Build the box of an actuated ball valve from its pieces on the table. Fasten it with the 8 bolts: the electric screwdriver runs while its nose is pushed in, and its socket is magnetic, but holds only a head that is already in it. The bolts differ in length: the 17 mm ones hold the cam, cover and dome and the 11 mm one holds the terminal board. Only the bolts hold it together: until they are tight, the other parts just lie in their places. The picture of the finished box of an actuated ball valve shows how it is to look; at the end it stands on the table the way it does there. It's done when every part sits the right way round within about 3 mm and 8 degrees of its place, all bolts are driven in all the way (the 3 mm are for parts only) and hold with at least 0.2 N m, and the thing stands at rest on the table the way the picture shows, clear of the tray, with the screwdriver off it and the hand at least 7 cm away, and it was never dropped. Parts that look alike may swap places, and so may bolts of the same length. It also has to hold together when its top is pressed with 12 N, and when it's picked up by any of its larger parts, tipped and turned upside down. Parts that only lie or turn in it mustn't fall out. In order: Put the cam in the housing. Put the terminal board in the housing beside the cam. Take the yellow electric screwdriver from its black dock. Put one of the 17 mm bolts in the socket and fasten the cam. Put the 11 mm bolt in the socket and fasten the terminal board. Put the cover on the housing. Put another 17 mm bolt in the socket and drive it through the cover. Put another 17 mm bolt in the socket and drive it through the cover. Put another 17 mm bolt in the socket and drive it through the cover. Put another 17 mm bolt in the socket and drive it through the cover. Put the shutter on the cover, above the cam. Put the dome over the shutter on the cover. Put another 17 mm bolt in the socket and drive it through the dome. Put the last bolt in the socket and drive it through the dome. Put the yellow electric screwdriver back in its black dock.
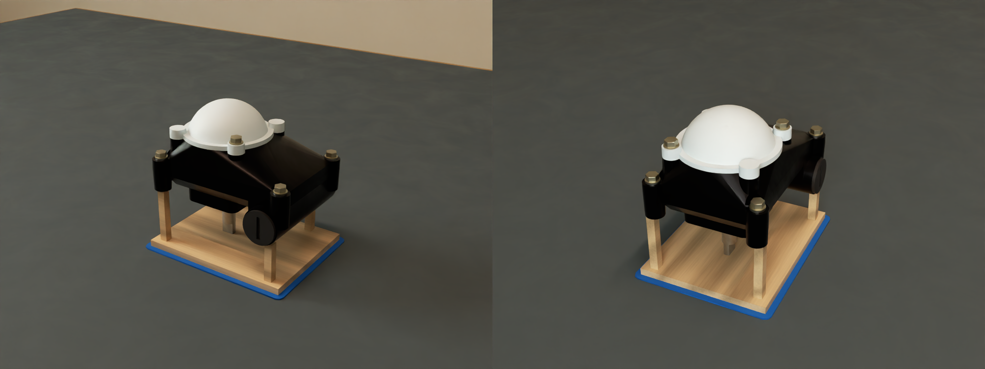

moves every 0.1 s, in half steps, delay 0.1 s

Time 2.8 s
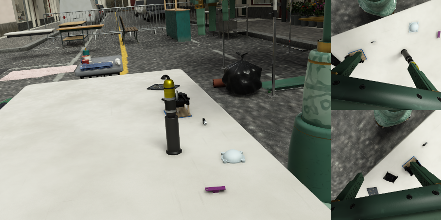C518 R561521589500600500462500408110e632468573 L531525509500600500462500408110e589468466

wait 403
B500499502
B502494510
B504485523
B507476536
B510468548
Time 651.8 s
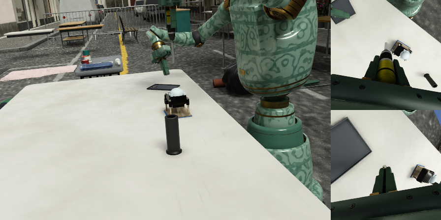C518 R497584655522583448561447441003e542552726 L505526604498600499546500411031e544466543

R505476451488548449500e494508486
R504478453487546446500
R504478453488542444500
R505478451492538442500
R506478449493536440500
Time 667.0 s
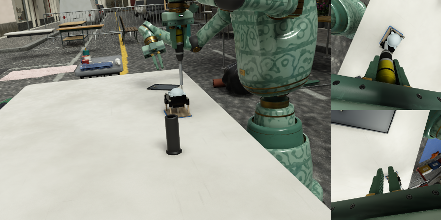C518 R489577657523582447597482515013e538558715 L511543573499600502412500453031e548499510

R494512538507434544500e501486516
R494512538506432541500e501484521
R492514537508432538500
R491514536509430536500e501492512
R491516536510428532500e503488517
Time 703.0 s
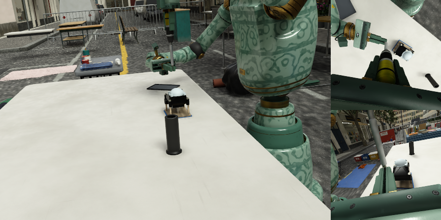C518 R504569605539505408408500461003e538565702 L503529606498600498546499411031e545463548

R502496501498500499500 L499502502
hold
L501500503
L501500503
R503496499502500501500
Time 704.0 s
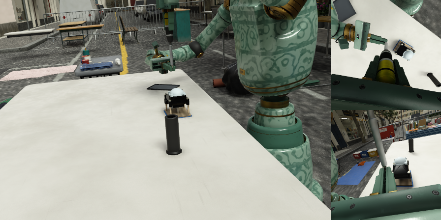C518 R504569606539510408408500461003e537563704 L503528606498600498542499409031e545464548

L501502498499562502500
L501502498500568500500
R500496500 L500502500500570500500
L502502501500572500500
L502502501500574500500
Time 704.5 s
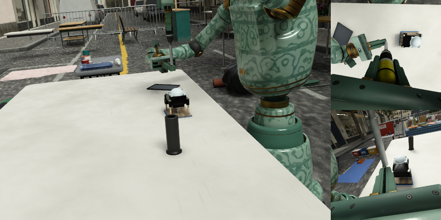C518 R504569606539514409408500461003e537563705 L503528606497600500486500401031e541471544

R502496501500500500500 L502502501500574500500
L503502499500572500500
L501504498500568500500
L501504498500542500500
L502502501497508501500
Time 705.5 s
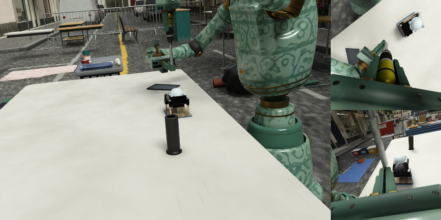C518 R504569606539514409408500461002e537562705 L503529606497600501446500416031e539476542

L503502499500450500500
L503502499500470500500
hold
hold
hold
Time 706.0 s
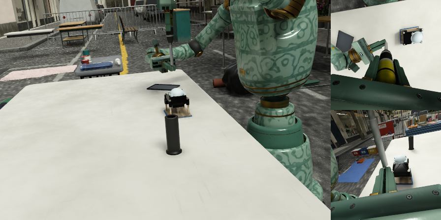C518 R504569606539514409408500461003e537562705 L503529606497600501478500402031e541472543

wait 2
L502502501498498499500
L502500501
L503498499
L503492499500498500500
L503488499500494500500
R502500501496500498500 L501486498500484500500
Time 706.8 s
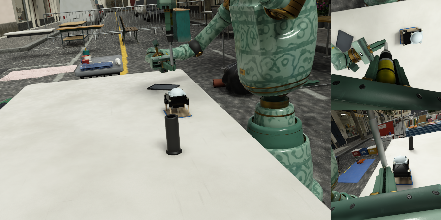C518 R504569606539513409408500461003e537562705 L503528606497600500479500402031e541471543

R503502499491500495500 L502486496500466500500
R502500496487500495500 L503490495500452500500
R501500498485500494500 L504494493500440500500
R501500498488500496500 L505494491499440502500
L506494492499450502500
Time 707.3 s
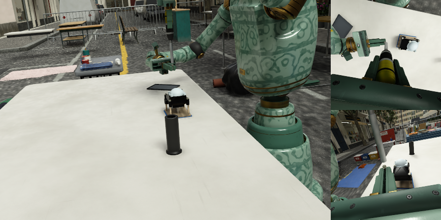C518 R504569606539504408408500461003e538565702 L504526605498600499515500401031e544466545

R503500499 L506494492500462500500
L504494493500474500500
L503494495500486500500
hold
hold
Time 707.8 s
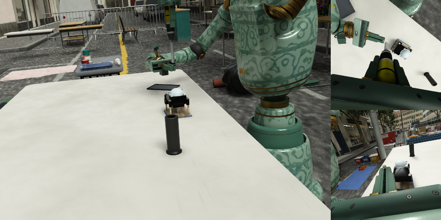C518 R504569605539501408408499461003e539566702 L504525603498600498546499411031e547461546

L500498500500500500500
hold
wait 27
L502498501
L503500508
L503502513501500503500
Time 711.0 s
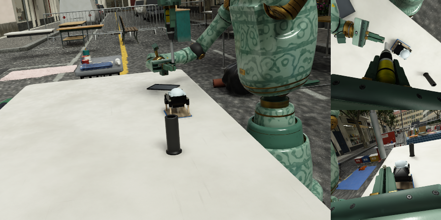C518 R504569605539502408408499461003e539566702 L504525603498600498546499411031e547461546

L500502513
L499502511
L499502506
L500502504
L501504503
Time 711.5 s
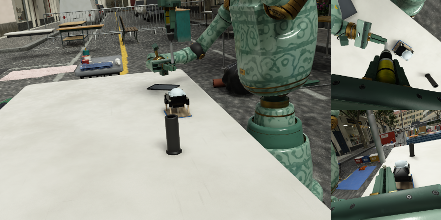C518 R504569605539502408408499461003e539566702 L504527606497600498546500411031e546462548

R502498501 L501504503
L502502501
L503500499
L504500497
L501500498
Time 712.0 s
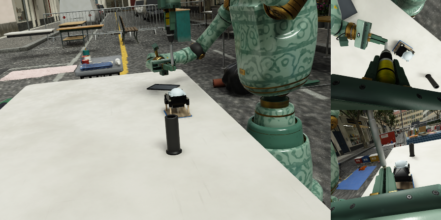C518 R504569606539501408408499461003e539566702 L504528606497600499546500411031e546462548

L500500500
L502500501
L502500501
L502500501
L501500503
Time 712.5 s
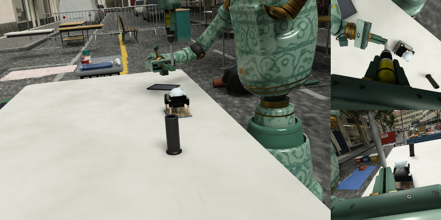C518 R504569606539502408408499461003e539566702 L504529606497600499546500411031e546463548

L500500504
hold
L501500503
R501496498502500501500
R503496499506500501500
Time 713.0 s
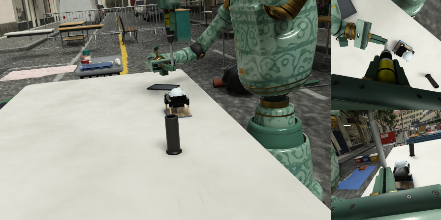C518 R504569606539502408408499461003e539566702 L504529607497600498546499411031e545463549

R502496501508500502500 L502500501503506499500
R500498500507500504500 L502500501503516499500
R500498500505500503500 L501500498502536501500
R500498500504500502500 L503500499502552501500
L502500501501562498500
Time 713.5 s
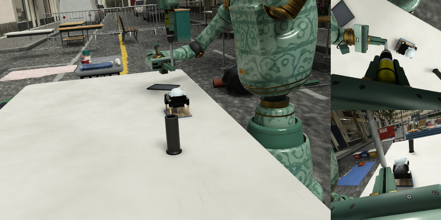C518 R504569606539509408408500461003e537564704 L504529607496600499528500404031e544464547

R501498498502500501500 L502502501501568498500
L502502501501570498500
L502498501501572498500
L502498501501572498500
L502498501503572499500
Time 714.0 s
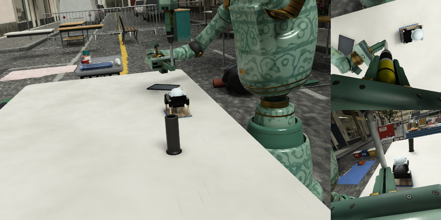C518 R504569606539511408408500461003e537563704 L503529607497600500463499407031e540473543

L504500502503570499500
L504500502500562500500
L504498500501532498500
L504498500501500498500
L504498502501470498500
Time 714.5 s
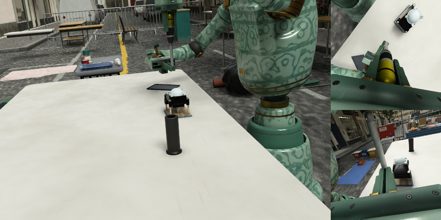C518 R504569606539511408408500461003e537563704 L504529607497600502424499435031e537480541

L501498503501450498500
L502498501501440498500
L502498501502440501500
L503498499502446501500
L502498501501456498500
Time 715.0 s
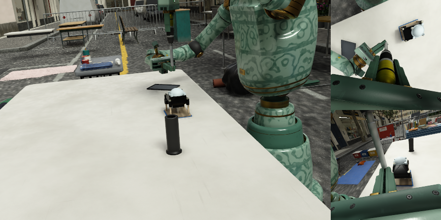C518 R504569606539510408408500461003e537563704 L504530607496600501464499407031e540474542

L502498501501474498500
hold
hold
hold
hold
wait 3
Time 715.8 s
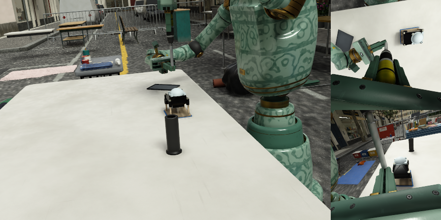C518 R504569606539510409408500461002e537563704 L504530607496600500479499402031e541471543

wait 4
R502500501500500500515
R502500501500500500511
hold
R501498503 L503496499
R500498504 L504496497
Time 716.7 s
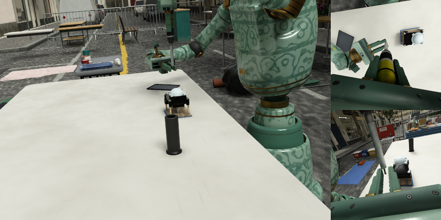C518 R504569606539510409408500461013e537563704 L504530607497600501479500402031e541472543

R497498510 L504496493
R494496515 L505496489
R493496519 L507494486
R490496524 L508494480500502500500
R488496532508498511500 L508496466500506500500
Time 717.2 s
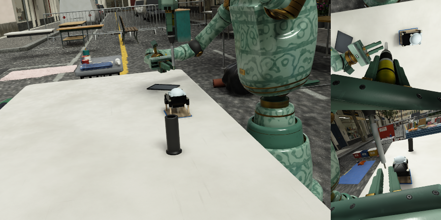C518 R502569610539510408408500461013e537562706 L505529604497600501479500402031e542471541

R491494540518498523505 L508496450500508500500
R496494547527494534500 L506498436500510500500
R500492552534490544500 L503498423498514499500
R504488554538486549500 L497502418498516499500
R509486552542484551500 L492508419500516500500
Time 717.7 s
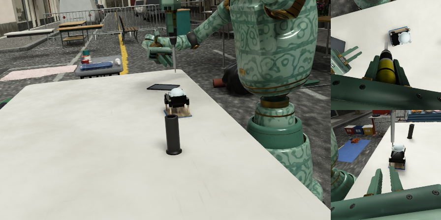C518 R500567622536542416413483454018e534553715 L506529587497600501469500405031e546473527

R511482553542480549500 L489512416500518500500
R512480556544476545500 L491514417500518500500
R514478556545474543505e479444514 L488516418498518499500
R515478555545472539500 L486518423498518499500
R517476554545470534497 L488524444500514500500
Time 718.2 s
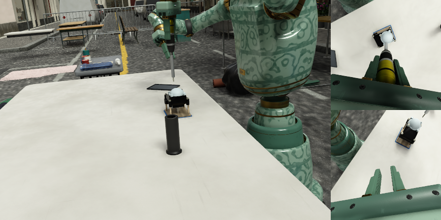C518 R503562637521583449436472428023e530537724 L502534564497600502453500412031e552482512

R520472553546470533500 L492526467499510502500
R519470555544472529500 L498526486499506502500
R519470555540474523500 L501522498
R517474547533478515500 L502514501
R513476540525482508500 L500508500
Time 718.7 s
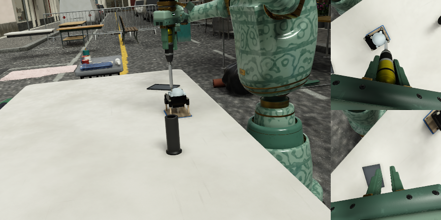C518 R507555652503599489463491408020e525520725 L501541558497600502447500415031e554488506

R510482530518488505500 L500504500
R505488521510494503500
R503492511 L502498501
R503496504503498499500
L500498500
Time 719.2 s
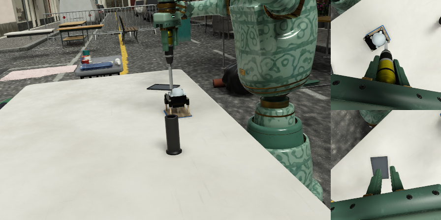C518 R509551658500600500470500404020e525513727 L501542558497600502447500415031e554489506

hold
hold
R502500501
hold
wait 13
L502500501
